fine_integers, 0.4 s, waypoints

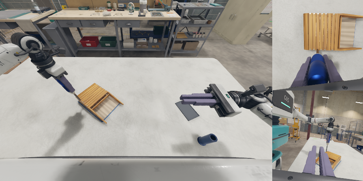R 339 -192 304, 0 100 0, 100 0 0, 10. L 480 392 199, 0 0 -100, -44 -90 0, 37. Base. Head 0 52. Camera 145 0 610, 62 0 -79, 0 -100 0
33946,-19234,30413,-12136,-12083,-12070,983,48046,39173,19869,30567,-7101,-27,3664,0,0,0,15,9075

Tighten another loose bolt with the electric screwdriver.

33834,-19243,30525,-12218,-12206,-11971,991,48046,39173,19869,26285,-17235,95,6,-9,-6,0,31,9093
